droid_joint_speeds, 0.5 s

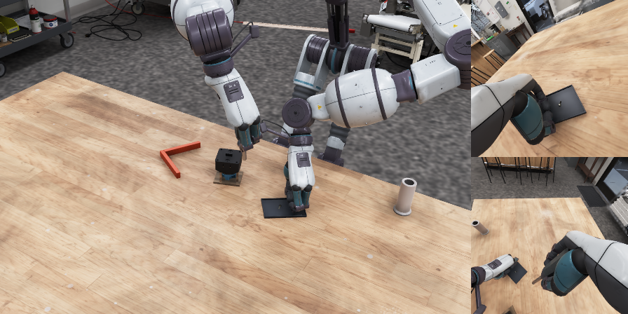R joints 111 -2 -83 38 98 -82 -10, 855 152 1055, -40 -18 -90, 52 76 -38, 25, tips 22 33 153, 33 79 155, 9 79 154. L joints 95 45 -105 106 35 -81 122, 689 221 760, 1 -7 -100, -71 -70 4, 0, tips 24 -47 132, 27 -71 133, 8 -54 90. Torso joints 481. Base. Camera 1772 676 1699, -71 -42 -56, -52 85 3

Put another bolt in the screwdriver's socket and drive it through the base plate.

[0.00, 0.00, 0.00, 0.00, 0.00, 0.00, 0.00, 0.91, 0.000, 0.000, 0.000, 0.000, 0.000, 0.000, 0.000, 0.000, 0.000, 0.01, 0.00, 0.01, 0.00, 0.01, 0.00, -0.01, 1.00, 0.000, -0.005, -0.001, 0.000, 0.003, 0.000, 0.000, 0.000, -0.014, 0.000, 0.000, 0.000, 0.000]
